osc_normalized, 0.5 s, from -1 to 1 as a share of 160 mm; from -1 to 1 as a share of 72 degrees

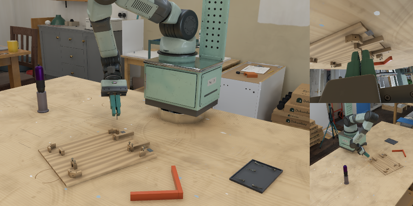R 288 -109 78, 45 50 -74, -76 65 -3, 6. Camera 1094 614 485, -78 -53 -33, -57 82 2

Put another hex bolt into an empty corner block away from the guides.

[-0.002, -0.017, -0.037, 0.003, -0.008, -0.020, 1.00]
